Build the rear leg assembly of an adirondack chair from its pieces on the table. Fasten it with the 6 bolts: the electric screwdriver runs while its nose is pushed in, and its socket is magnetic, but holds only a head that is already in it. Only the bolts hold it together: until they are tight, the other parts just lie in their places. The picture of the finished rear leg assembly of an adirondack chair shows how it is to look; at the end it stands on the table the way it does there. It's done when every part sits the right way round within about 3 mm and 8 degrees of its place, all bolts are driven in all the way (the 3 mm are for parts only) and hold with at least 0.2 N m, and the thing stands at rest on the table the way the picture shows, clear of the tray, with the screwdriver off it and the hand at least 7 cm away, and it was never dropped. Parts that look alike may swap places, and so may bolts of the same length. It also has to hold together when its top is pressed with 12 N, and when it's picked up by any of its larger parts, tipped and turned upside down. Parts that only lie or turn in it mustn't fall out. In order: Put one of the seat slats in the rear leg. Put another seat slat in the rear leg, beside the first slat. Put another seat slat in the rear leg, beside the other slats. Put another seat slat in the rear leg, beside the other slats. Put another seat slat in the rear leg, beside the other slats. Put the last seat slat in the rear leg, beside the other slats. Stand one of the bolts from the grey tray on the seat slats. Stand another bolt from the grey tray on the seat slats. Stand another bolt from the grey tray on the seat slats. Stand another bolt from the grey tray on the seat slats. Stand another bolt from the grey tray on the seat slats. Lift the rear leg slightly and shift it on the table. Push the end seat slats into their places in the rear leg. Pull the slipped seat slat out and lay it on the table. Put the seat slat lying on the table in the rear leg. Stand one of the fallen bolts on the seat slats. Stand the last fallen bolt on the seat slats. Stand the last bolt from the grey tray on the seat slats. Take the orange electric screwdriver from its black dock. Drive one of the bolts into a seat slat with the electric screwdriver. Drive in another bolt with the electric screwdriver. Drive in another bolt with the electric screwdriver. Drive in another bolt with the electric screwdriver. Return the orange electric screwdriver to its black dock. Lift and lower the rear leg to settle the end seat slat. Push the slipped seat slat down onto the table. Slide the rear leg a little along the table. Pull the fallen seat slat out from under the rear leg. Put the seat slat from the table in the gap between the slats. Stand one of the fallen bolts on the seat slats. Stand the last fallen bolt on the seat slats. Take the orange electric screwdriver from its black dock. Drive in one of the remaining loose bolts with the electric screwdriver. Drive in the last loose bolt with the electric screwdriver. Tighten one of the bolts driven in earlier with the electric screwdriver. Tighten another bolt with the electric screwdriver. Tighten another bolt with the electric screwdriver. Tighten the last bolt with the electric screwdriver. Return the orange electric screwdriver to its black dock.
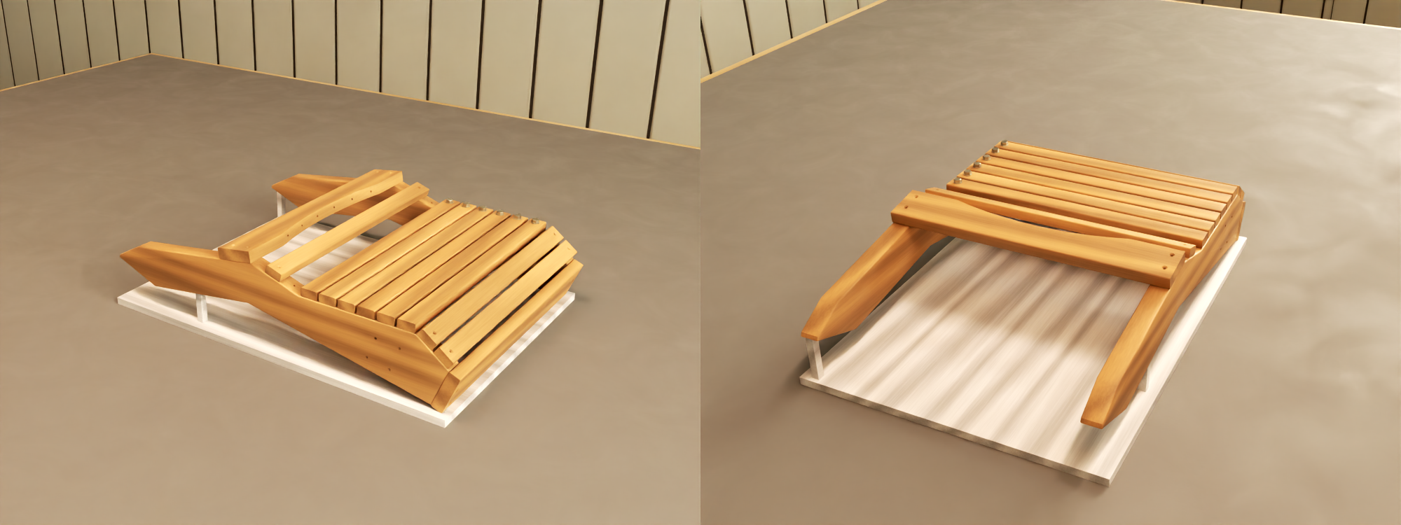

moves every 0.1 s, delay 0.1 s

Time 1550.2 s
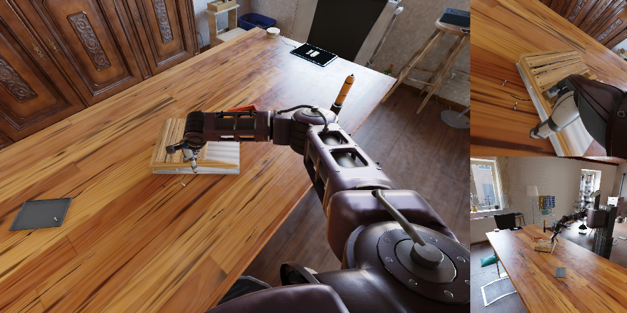C554 R465637346499597475450521584053t512495604i513583605m505537562r492534556l482533550e542578323 E476553

hold
hold
hold
hold
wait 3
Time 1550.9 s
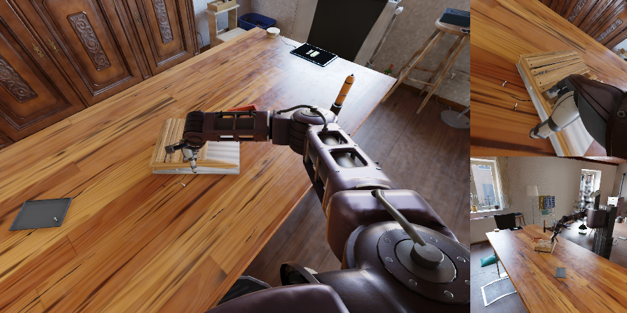C554 R465637346499597475450521584053t512495604i513583605m505537562r492534556l482533550e542578323 E476553

hold
hold
hold
hold
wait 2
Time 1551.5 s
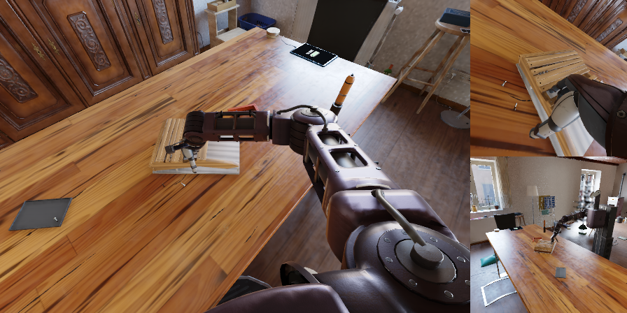C554 R465637346499597475450521584053t512495604i513583605m505537562r492534556l482533550e542578323 E476553

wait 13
R499499498
R498500498
hold
R499500499
hold
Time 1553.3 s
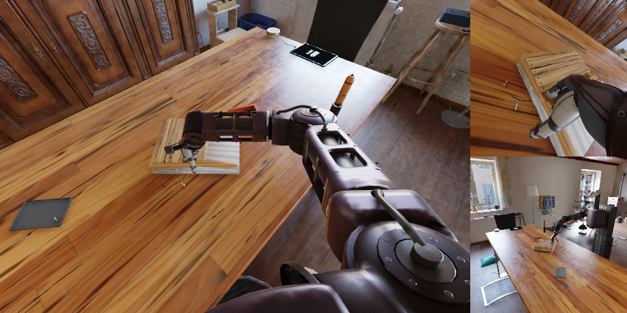C554 R465637345499597475450521584053t512495604i513583605m505537562r492534556l482533550e541579323 E476553

hold
hold
hold
hold
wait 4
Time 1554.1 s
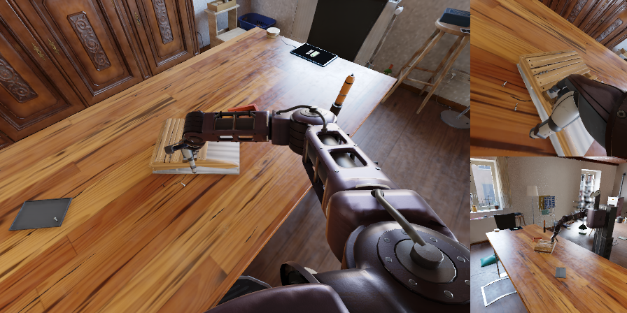C554 R465637345499597475450521584053t512495604i513583605m505537562r492534556l482533550e541579323 E476553

hold
hold
hold
hold
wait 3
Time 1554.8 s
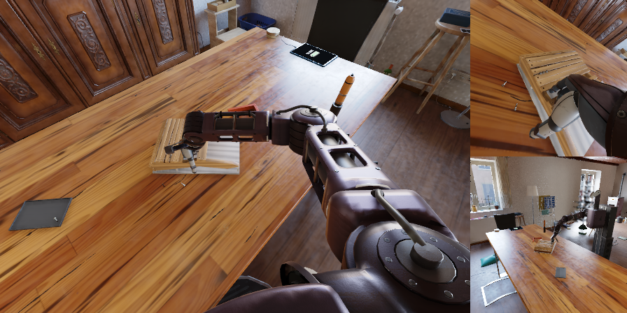C554 R465637345499597475450521584053t512495604i513583605m505537562r492534556l482533550e541579323 E476553

hold
hold
hold
hold
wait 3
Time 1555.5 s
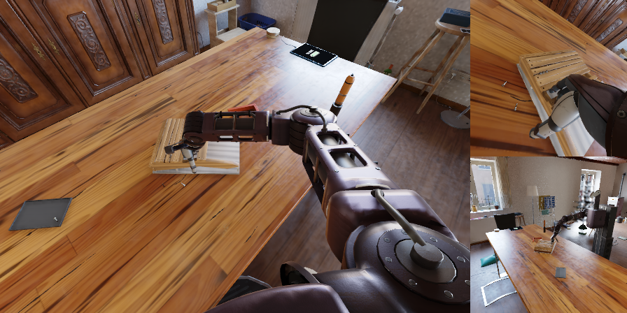C554 R465637345499597475450521584053t512495604i513583605m505537562r492534556l482533550e541579323 E476553

hold
hold
hold
hold
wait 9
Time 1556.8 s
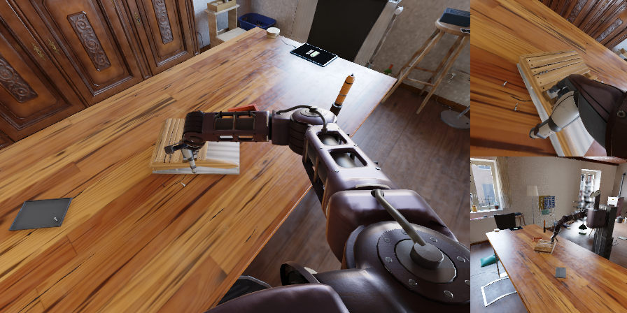C554 R465637345499597475450521584053t512495604i513583605m505537562r492534556l482533550e541579323 E476553

hold
hold
hold
hold
hold
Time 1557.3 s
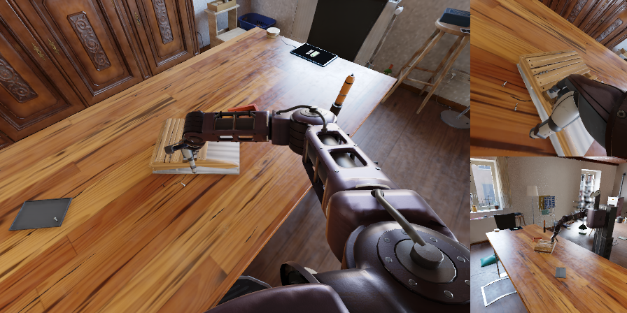C554 R465637345499597475450521584053t512495604i513583605m505537562r492534556l482533550e541579323 E476553

hold
hold
hold
hold
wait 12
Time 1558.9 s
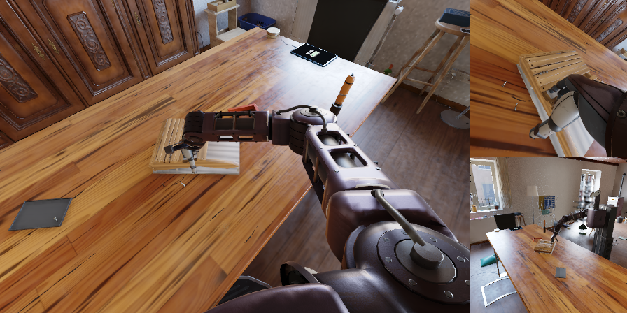C554 R465637345499597475450521584053t512495604i513583605m505537562r492534556l482533550e541579323 E476553

hold
hold
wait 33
R500499499
R501498499
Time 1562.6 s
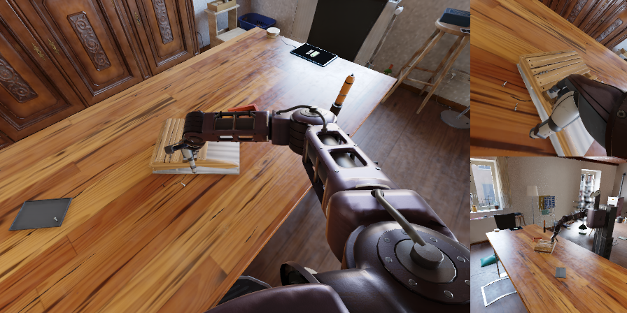C554 R465637345499597475450521584053t512495604i513583605m505537562r492534556l482533550e541579323 E476553

R501495499
R502491498
R501486497
R501481495
